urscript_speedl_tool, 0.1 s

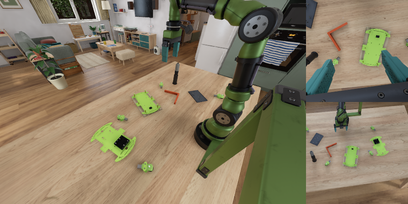R 94 193 581, 0 100 0, -64 0 -77, 94. Camera 553, 0 67 74, 100 0 0

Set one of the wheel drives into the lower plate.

speedl(in_tool([-0.079, 0.004, 0.156, 0.01, 0.01, -0.73]), a=5)
rq_move(60)
